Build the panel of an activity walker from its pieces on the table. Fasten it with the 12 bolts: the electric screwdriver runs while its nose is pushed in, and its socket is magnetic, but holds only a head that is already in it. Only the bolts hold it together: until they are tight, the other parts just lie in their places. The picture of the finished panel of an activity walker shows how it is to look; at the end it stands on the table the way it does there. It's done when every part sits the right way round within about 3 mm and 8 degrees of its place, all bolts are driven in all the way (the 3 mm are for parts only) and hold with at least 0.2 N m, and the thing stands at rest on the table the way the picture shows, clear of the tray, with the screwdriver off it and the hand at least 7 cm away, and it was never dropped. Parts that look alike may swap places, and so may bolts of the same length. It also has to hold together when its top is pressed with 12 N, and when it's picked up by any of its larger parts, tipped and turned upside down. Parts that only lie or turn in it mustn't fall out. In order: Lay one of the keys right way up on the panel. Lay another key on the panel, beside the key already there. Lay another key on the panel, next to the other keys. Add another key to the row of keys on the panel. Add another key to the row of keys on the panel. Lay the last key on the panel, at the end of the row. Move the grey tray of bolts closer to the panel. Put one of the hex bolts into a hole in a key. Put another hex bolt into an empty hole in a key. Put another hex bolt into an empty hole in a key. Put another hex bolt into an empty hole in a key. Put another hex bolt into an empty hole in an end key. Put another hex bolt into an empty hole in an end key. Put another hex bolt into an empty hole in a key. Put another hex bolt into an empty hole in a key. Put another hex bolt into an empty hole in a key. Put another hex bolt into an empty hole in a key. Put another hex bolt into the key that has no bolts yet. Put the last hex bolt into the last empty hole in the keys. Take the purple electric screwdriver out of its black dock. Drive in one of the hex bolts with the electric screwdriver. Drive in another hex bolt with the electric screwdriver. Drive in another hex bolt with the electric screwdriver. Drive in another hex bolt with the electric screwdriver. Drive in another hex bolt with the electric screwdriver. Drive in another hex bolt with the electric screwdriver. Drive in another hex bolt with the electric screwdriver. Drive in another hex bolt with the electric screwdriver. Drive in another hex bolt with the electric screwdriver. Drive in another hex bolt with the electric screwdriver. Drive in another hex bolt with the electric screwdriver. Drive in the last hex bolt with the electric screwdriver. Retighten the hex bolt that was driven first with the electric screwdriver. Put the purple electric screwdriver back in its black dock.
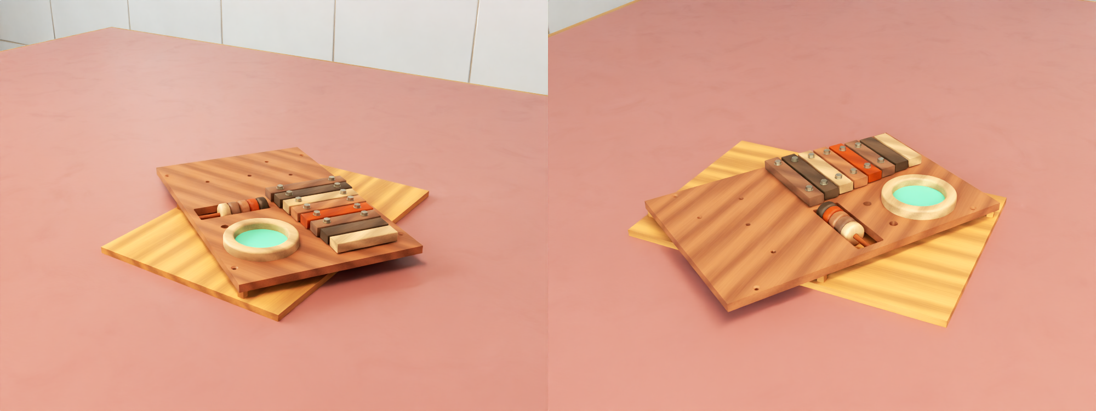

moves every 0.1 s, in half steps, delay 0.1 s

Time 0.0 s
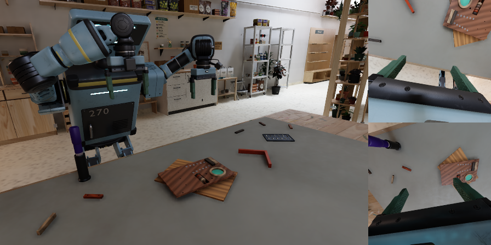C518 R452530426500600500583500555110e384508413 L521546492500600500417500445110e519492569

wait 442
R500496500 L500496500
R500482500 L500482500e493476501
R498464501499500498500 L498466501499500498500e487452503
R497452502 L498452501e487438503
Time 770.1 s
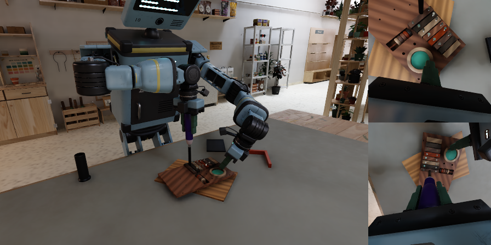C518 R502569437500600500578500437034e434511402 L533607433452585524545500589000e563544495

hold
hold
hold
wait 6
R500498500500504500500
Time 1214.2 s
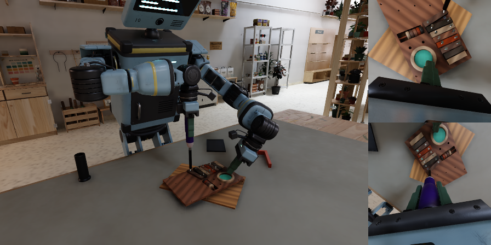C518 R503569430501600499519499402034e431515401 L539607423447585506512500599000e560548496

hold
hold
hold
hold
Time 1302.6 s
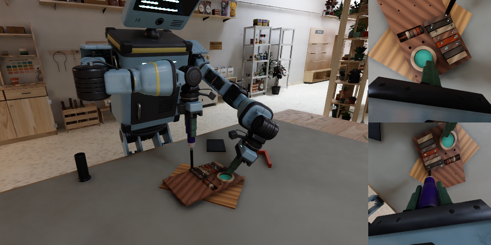C518 R504570433501600499538499408035e433515402 L539607423447585506512500599000e560548495

hold
hold
hold
hold
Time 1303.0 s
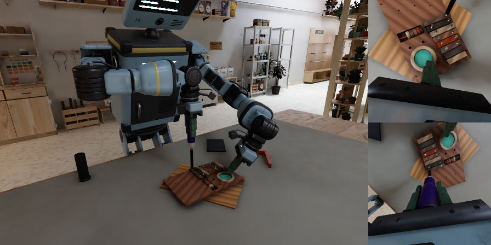C518 R504570433501600499538499408035e433515402 L539607423447585506512500599000e560548495

hold
hold
hold
hold
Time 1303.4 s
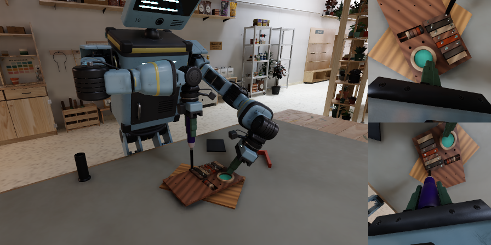C518 R504570433501600499538499408035e433515402 L539607423447585506512500599000e560548495

hold
hold
hold
hold
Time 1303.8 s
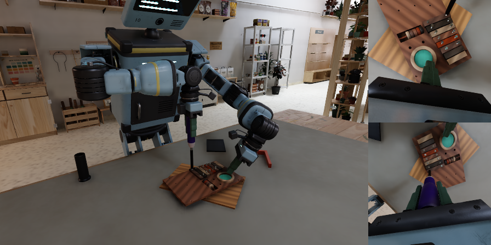C518 R504570433501600499538499408035e433515402 L539607423447585506512500599000e560548495

hold
hold
hold
hold
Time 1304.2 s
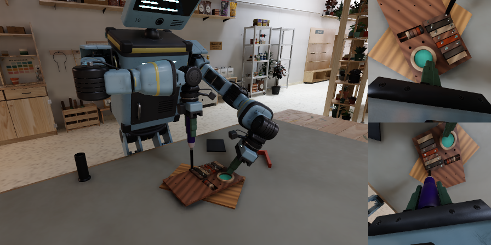C518 R504570433501600499538499408035e433515402 L539607423447585506512500599000e560548495

hold
hold
hold
hold
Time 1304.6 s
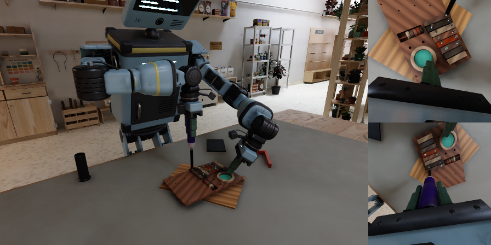C518 R504570433501600499538499408035e433515402 L539607423447585506512500599000e560548495

hold
hold
hold
hold
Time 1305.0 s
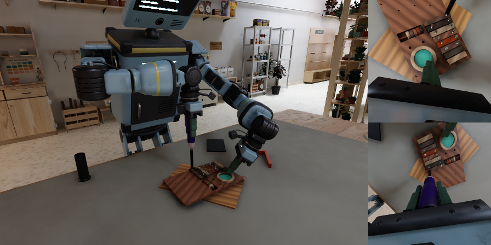C518 R504570433501600499538499408035e433515402 L539607423447585506512500599000e560548495

hold
hold
hold
hold
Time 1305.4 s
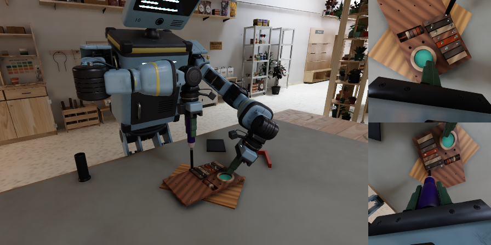C518 R504570433501600499538499408035e433515402 L539607423447585506512500599000e560548495

hold
hold
hold
hold
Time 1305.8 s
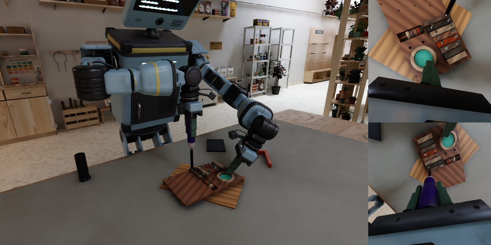C518 R504570433501600499538499408035e433515402 L539607423447585506512500599000e560548495

hold
hold
hold
hold
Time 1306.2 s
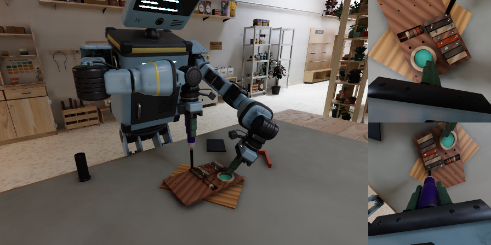C518 R504570433501600499538499408035e433515402 L539607423447585506512500599000e560548495

hold
hold
hold
hold
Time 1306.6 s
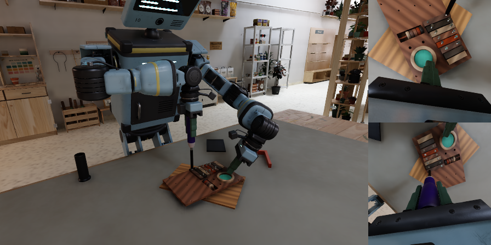C518 R504570433501600499538499408035e433515402 L539607423447585506512500599000e560548495

hold
hold
hold
hold
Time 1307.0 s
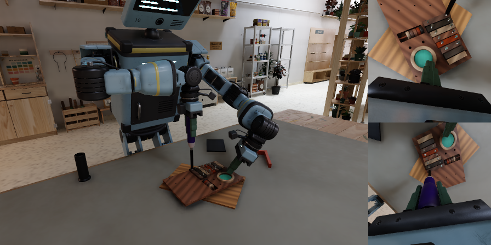C518 R504570433501600499538499408035e433515402 L539607423447585506512500599000e560548495

hold
hold
hold
hold
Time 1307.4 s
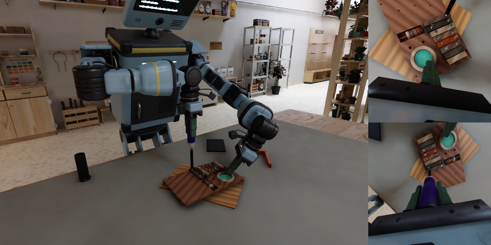C518 R504570433501600499538499408035e433515402 L539607423447585506512500599000e560548495

hold
hold
hold
hold
